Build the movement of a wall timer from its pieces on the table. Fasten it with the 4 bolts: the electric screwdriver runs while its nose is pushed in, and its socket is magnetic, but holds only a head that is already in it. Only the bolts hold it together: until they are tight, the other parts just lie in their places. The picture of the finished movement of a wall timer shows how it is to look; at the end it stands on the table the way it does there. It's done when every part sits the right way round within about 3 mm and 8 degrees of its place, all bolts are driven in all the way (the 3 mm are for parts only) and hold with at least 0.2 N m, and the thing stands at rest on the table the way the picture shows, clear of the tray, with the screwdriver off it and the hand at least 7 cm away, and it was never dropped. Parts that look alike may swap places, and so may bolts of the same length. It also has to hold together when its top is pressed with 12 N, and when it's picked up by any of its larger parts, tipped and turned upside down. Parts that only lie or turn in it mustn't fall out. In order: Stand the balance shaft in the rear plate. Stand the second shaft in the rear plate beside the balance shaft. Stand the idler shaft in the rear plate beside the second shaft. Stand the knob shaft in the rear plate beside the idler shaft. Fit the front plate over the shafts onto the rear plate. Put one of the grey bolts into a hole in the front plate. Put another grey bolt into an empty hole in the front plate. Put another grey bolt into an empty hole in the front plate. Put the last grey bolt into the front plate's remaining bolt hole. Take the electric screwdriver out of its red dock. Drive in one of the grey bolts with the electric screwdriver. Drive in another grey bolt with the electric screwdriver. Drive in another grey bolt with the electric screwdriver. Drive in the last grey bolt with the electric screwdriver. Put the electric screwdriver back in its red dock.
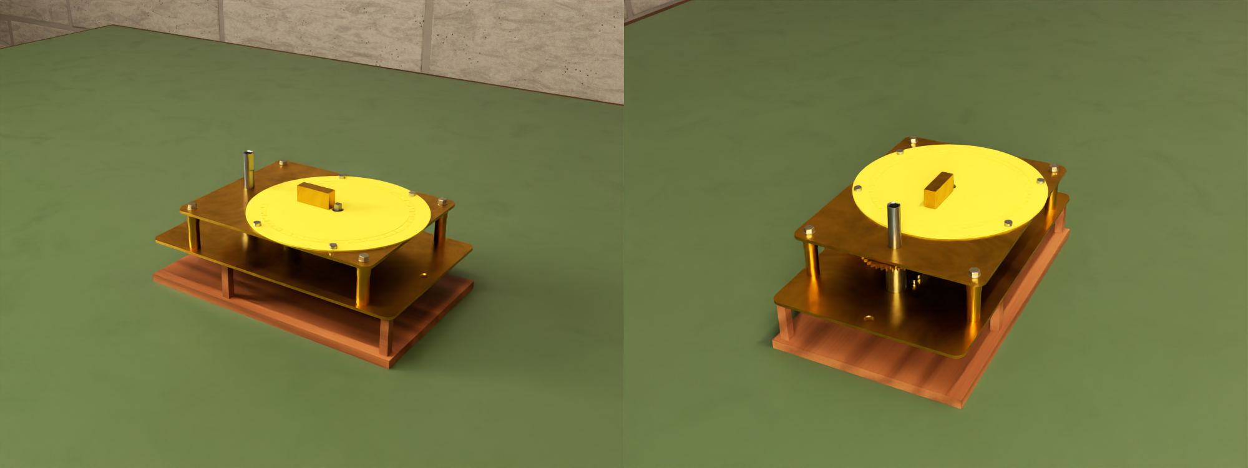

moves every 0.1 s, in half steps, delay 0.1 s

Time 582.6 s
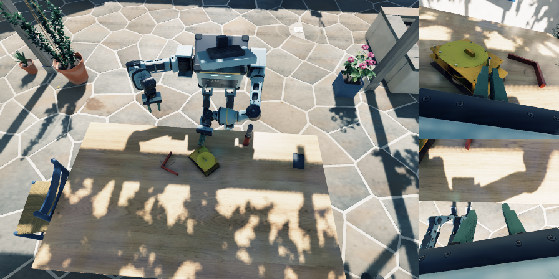C560 R409789472500599487402497481047e371764541 L481833434474525407404500527006e570801479

L510502497
L515502494
L518502492498502501500
L518504492
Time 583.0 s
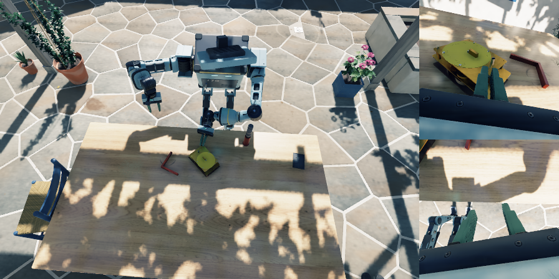C560 R409789472500599486402497481047e371764541 L484833433474524407404500527006e573800479

L518506495
L511506496
L505506497
hold
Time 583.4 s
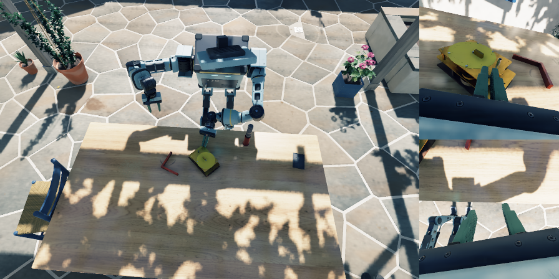C560 R409789472500599486402497481047e371764541 L487835432473524407404500528006e575801479

hold
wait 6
L501502502
L501504502
hold
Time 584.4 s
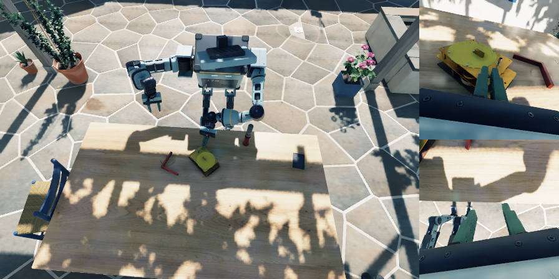C560 R409789472500599487402497481047e371764541 L487835432473524407404500528006e575801479

L502504499
hold
L502504499
L502506499
L500500500
hold
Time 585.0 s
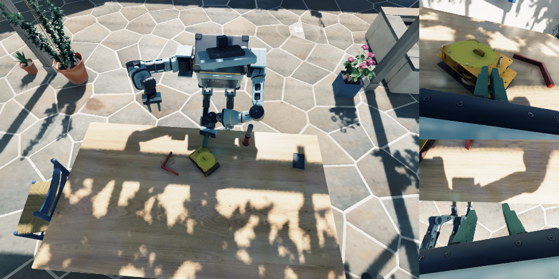C560 R409789473500599486402497481047e371764541 L487835432473523407404500528006e575801479

hold
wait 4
L499500498
L499502498
hold
